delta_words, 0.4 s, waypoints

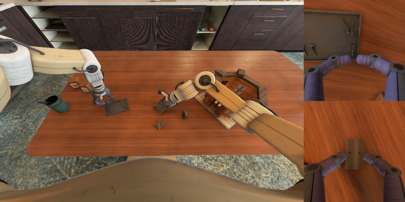R 45 535 331, -47 86 19, 38 0 93, 27, tips 0 -21 145, 0 22 146. L -295 545 353, -11 99 -5, -91 -12 -39, 6, tips 0 12 130, 0 -11 130. Base. Head 0 55. Camera 577, 0 82 57, 100 0 0

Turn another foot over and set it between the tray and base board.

R down 12 near 1 tipright 1 close 15t500525489i500463481 Lt500500500i500500500 B500500500 E500500
